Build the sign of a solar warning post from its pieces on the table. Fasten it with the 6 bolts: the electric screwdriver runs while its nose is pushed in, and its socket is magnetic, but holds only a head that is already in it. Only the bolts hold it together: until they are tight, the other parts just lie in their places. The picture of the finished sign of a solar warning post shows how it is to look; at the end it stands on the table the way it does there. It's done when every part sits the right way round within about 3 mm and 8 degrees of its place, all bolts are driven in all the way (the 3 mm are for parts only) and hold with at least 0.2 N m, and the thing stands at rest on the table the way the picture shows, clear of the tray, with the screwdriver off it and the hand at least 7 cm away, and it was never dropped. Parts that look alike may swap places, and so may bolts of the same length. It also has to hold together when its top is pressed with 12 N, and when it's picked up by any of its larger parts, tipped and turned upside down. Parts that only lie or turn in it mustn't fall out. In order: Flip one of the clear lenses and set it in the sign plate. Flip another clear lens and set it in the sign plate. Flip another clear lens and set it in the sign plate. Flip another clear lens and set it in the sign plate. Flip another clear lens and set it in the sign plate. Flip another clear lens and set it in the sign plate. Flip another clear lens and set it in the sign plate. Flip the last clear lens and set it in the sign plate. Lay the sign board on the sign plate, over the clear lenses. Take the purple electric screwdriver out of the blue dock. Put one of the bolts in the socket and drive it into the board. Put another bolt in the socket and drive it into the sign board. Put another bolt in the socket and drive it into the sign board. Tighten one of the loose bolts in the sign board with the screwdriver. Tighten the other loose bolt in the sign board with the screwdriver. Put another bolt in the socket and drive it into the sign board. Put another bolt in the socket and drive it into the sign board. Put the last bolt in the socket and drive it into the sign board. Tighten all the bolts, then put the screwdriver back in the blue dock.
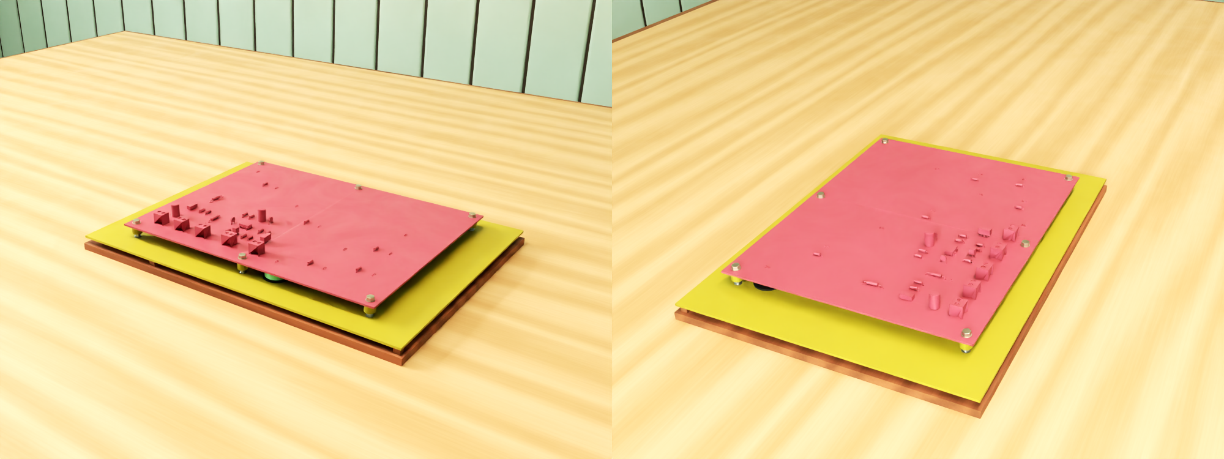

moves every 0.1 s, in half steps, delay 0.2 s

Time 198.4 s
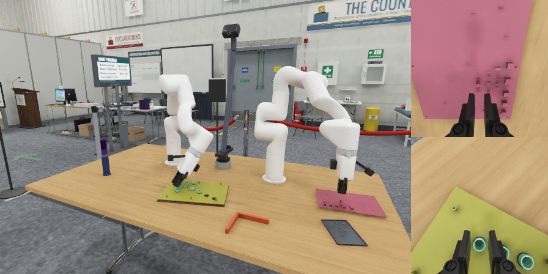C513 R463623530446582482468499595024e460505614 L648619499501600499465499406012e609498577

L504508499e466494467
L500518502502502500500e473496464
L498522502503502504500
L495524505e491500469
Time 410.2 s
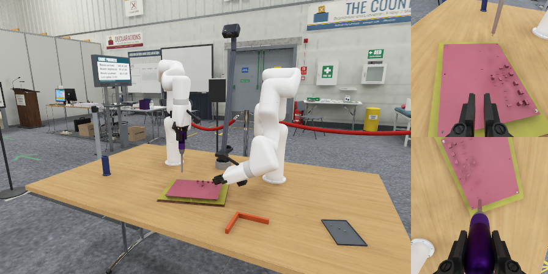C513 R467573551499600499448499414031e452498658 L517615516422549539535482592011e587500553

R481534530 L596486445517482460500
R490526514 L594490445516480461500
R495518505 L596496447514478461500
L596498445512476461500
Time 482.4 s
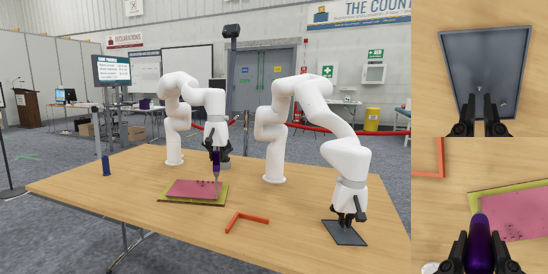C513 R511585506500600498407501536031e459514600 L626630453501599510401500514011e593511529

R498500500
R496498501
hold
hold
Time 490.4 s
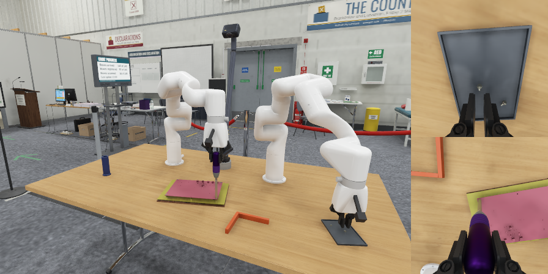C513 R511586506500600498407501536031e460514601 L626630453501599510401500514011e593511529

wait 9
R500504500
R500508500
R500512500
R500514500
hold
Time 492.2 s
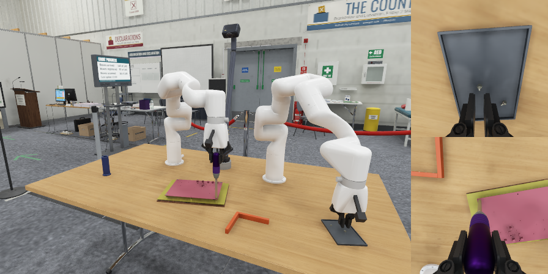C513 R511587506500600498407501536031e461514601 L626630453501599510401500514011e593511529

hold
hold
hold
hold
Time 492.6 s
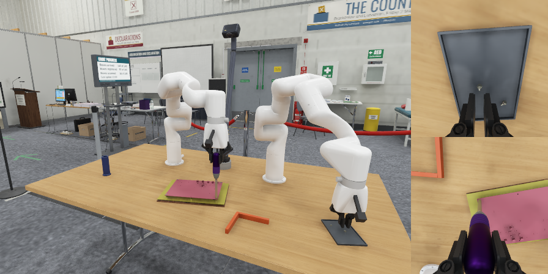C513 R511587506500600498407501535031e461514601 L626630453501599510401500514011e593511529

hold
hold
R500510502
hold
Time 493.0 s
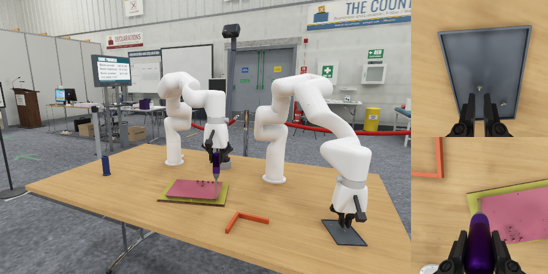C513 R511587506500600498407501535031e461514601 L626630453501599510401500514011e593511529

hold
R500510500
hold
hold
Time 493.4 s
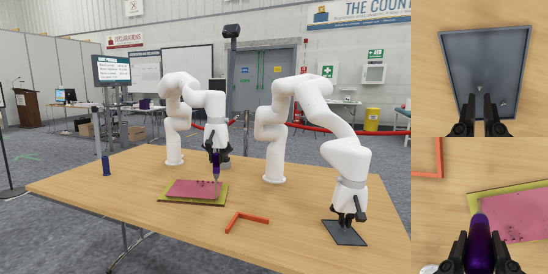C513 R511587506500600498407501535031e461514601 L626630453501599510401500514011e593511529

hold
hold
hold
hold
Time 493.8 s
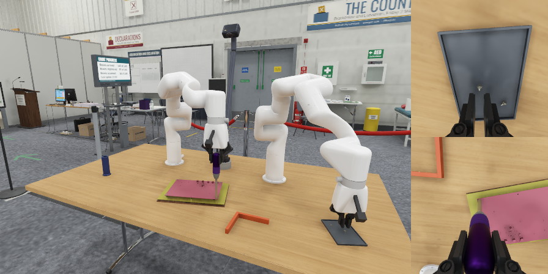C513 R511587506500600498407501535031e461514601 L626630453501599510401500514011e593511529

hold
hold
hold
R500510500
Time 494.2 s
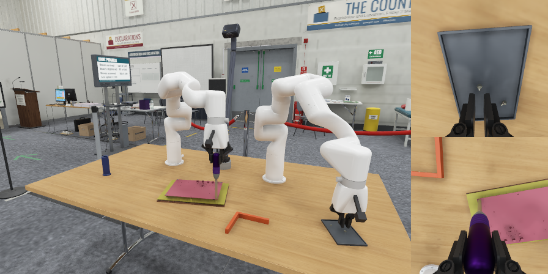C513 R511587506500600498407501535031e461514601 L626630453501599510401500514011e593511529

hold
hold
hold
hold
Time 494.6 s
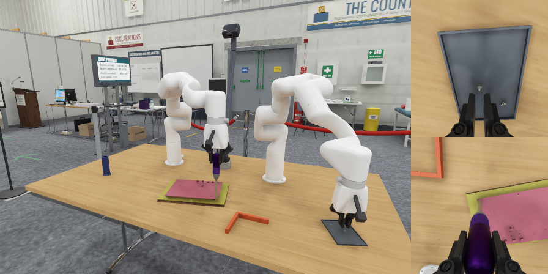C513 R511587506500600498407501535031e461514601 L626630453501599510401500514011e593511529

hold
hold
hold
hold
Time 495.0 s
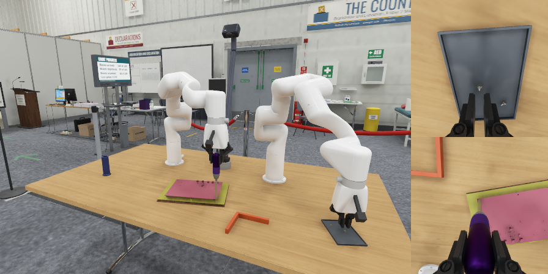C513 R511587506500600498406501535031e461514601 L626630453501599510401500514011e593511529

hold
hold
Re509498507
hold
R500508502
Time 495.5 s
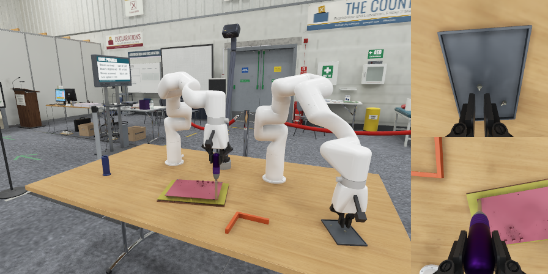C513 R511587506500600498406501535031e461514601 L626630453501599510401500514011e593511529

hold
hold
hold
hold
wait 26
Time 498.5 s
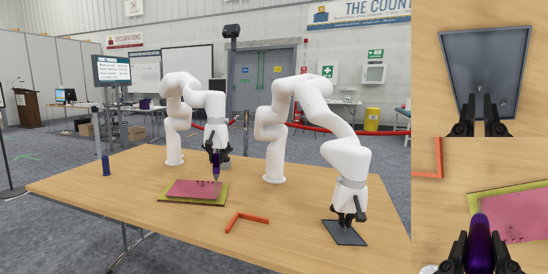C513 R511587506500600498406501535031e462514601 L626630453501599510401500514011e593511529

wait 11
L499502496
L499506492
L498508490
L499510496
L500508502
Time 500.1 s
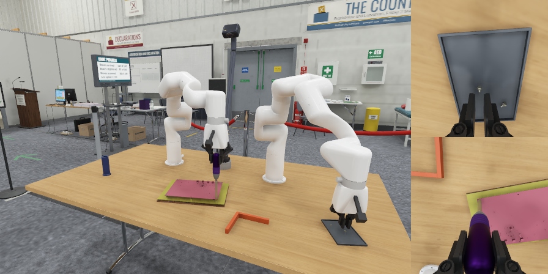C513 R511587506500600498406501535031e462514601 L625631452501599510401500515011e593512528

L499510506
L501508506
L501506504
L501504504
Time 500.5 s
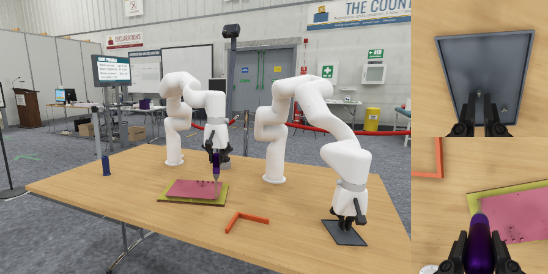C513 R511587506500600498406501535031e462514601 L625633452501599510401500514011e593512527

L501502504
L501502504
L501502504
L501504504
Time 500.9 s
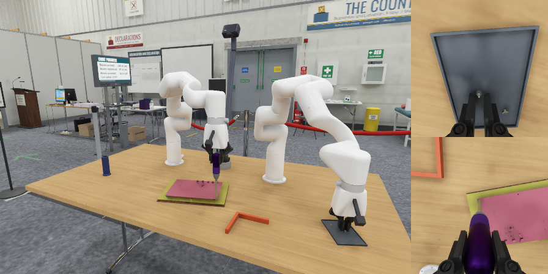C513 R511587506500600498406501535031e462514601 L625634453501599510401500514011e593512528

L501504504
R500498500 L500500500
hold
hold
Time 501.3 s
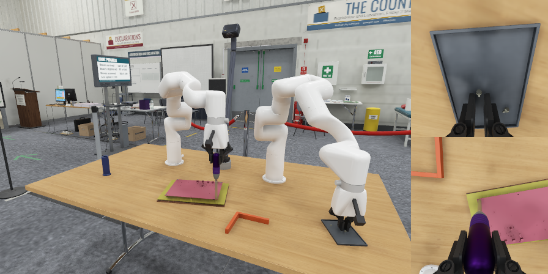C513 R511587506500600498406501535031e462514601 L626634453501600510401500515011e593512528

hold
hold
hold
hold
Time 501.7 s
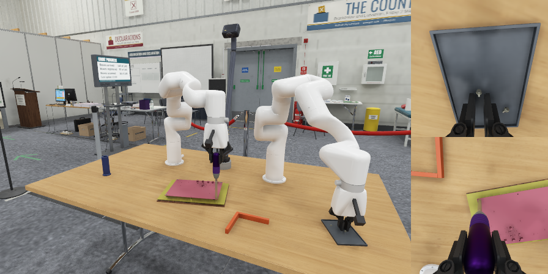C513 R511587506500600498406501535031e462514601 L626634453501599510401500514011e593512528

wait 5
R500500500
R500496500 L500502500
R502488500 L502504500500500500489
R502478500
R502466500
R502460500
R500470500
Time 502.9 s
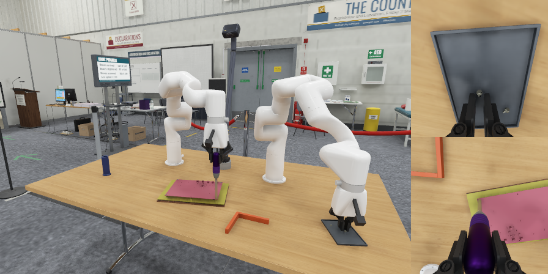C513 R511584506500600498407501535031e462514602 L626634453501599510401500514003e593512527

R500480500
R500484498
hold
hold
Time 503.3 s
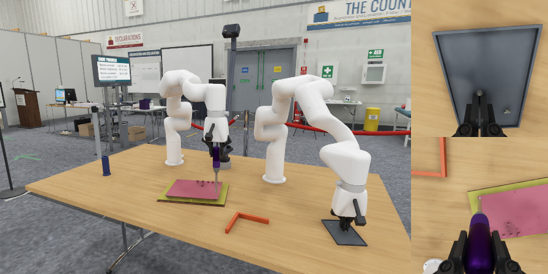C513 R511579506500600498407501535031e462513602 L626634453501600510401500514002e593512527

hold
hold
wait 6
R497494505 L498500502
R492490510 L498494502
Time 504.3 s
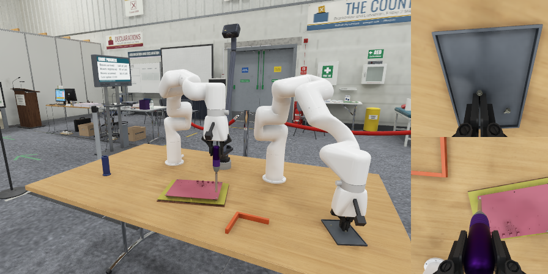C513 R511579506500600498407501535031e462514602 L626634453501600510401500514002e593512527

R481480518 L493484505502502502500
R470472527 L487470506501506504500
R459464542 L472462513502512510500
R450454551 L457460524504518513500
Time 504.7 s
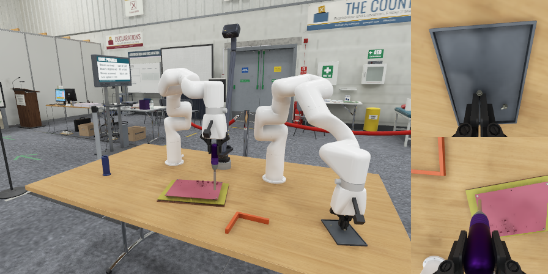C513 R508576509500600498407501536031e460510606 L625631454500599511401499516002e593510530

R444452561 L441460533505526519500
R438452566 L426460541506532523500
R440458565 L415460547507536529500
R447464556 L409460550505540532500
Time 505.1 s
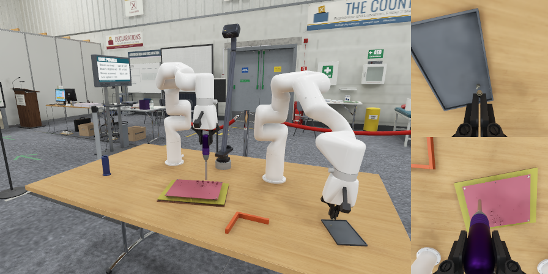C513 R497567521500600498406501535031e454502620 L613623460490599514406486532002e594505538

R459478544 L410466552503538532500
R469486534 L402472556502538532500
R481494520 L404480555502538532500
R490500510 L404490557500538535500
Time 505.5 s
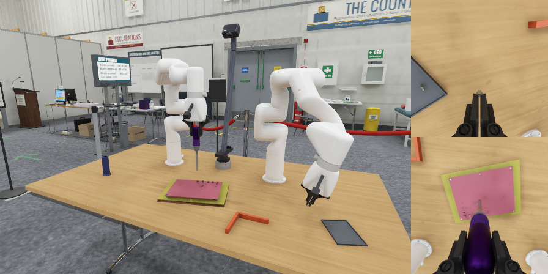C513 R488562531500600498406501535031e451498632 L592615472473594522426465558002e594501548

L402494558496536535500
L403498559494534536500
L403496559492534536500
L400498558492534538500
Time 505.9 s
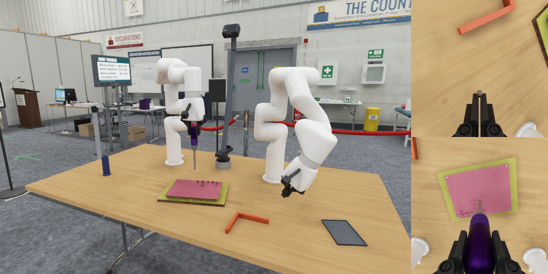C513 R487562532500600498407501536031e451498634 L574614482459587527450454573002e594499554

L402496554490532538500
L402498554490530538500
L406500553486528537500
L406502553484528537500
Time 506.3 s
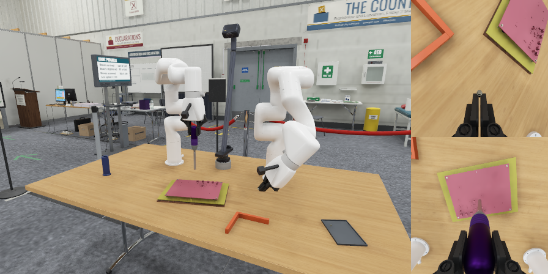C513 R487562532500600498407501535031e451498634 L552613495443575534485450586002e592499556

L402504556484526539500
L406504555484524539500
L404508557483524540500
L404510555479522540500
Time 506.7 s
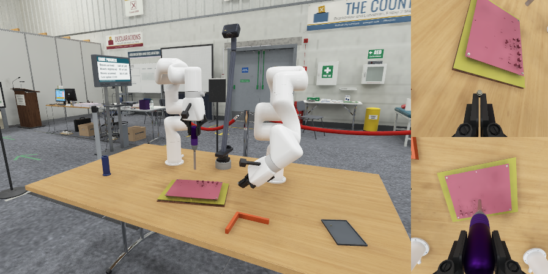C513 R487562532500600498407501535031e451498634 L532614506431562538515461591002e590499556

L404514555479520540500
L404514555479518540500
L410514552480516538500
L413514550481514534500
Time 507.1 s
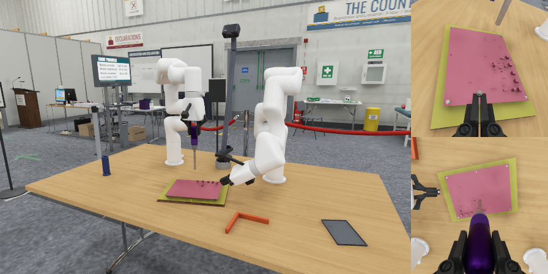C513 R487562532500600498407501536031e451498634 L513616518422547540536482591002e585500551

L418512543484508527500
L425506535489506520500
L436502529494502511500
L449498523497500505500
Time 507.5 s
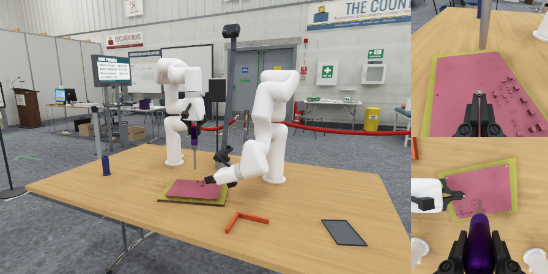C513 R487562532500600498407501535031e451498634 L498618525417538542544497590002e579504545

L465498518498500502500
L478500512
L489500508
hold
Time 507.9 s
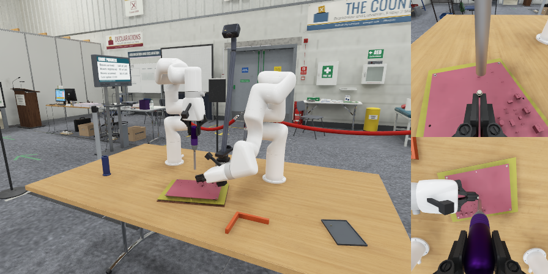C513 R487562532500600498407501536031e451498634 L490618529416536541544500590002e577504545

hold
L500502500
hold
hold
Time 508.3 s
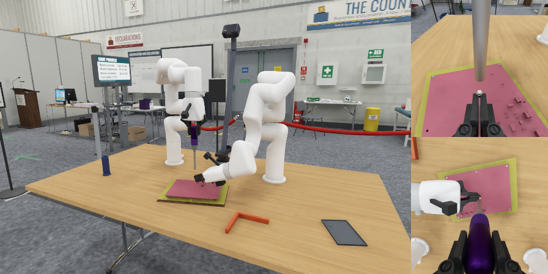C513 R487562532500600498407501536031e451498634 L490617530416536541544500590002e576504545

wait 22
R500500500
R500502500
R498508500
R498512500
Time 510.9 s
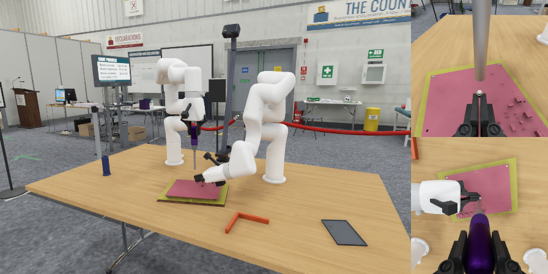C513 R487562532500600498407501536031e451498634 L489618530416536541544500590002e576504545

R498516500
R498516500
R498518500
R498514500
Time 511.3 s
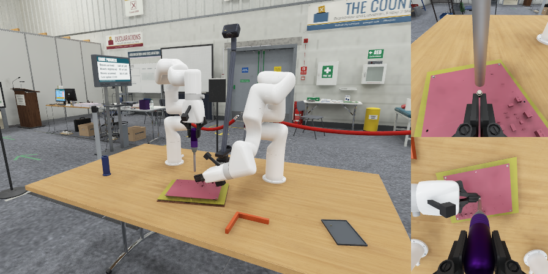C513 R486566532500600498407501536031e451498634 L489618530416536541544500590002e576504545

R498508500 L500498500
hold
R500500500
hold
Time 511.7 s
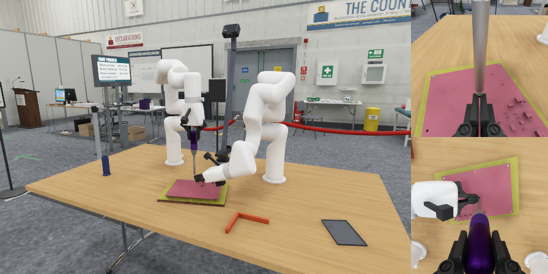C513 R486568532500600498407501536031e451498634 L489617530416536541544500590002e576504545

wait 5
R500500498
hold
hold
hold
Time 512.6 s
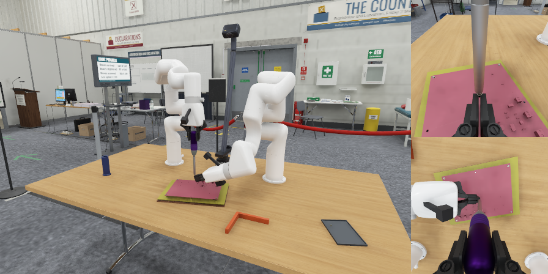C513 R486568532500600498407501536031e451498634 L489617530416536541544500590002e576504545

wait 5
R502498500
hold
R502498502
hold
hold
hold
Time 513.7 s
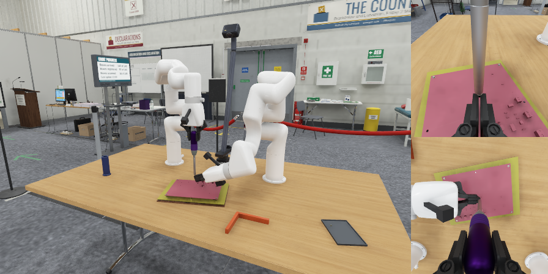C513 R486568532500600498407501536031e451498634 L489617530416536541544500590002e576504545

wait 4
R500500500
R500502500
R500504500
hold
hold
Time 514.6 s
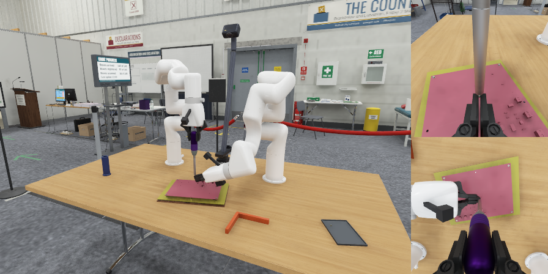C513 R486569532500600498407501535031e451498634 L490617530416536541544500590002e576504545

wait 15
R500500500500498500500
R500500500500486500500
R500500500500472500500
R498498500500462500500
R498498500500460500500
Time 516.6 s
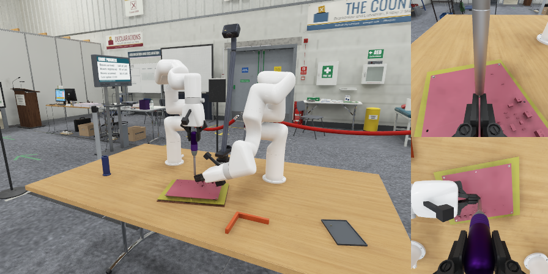C513 R486569532500600498404501529031e451498634 L489618530416536541544500590002e576504545

R498498500500462500500
R500500498500462500500
R500500498500460500500
R500498498500460500500
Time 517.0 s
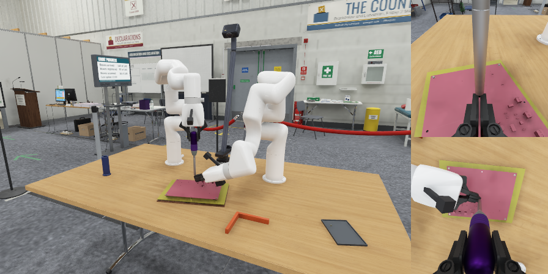C513 R486569532501600498400501499031e451498634 L489617530416536541544500590002e576504545

R498498500498462500500
R500498500498462500500
R500498500500462500500
R500498498500460500500
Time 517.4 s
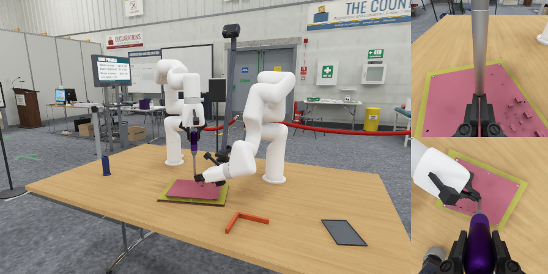C513 R486569532502600498403501474031e451498634 L489617529416536541544500590002e576504545

R500498498500460500500
R500498498500462500500
R500498500500462500500
R498500500498460500500
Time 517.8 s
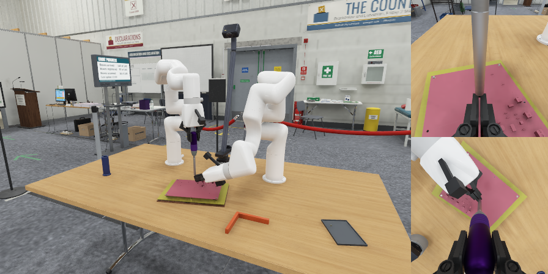C513 R486569531502600499414501449031e451498633 L489617530416536541544500590002e576504545

R500500500498462500500
R500500498500462500500
R500498498500462500500
R500498498500462500500
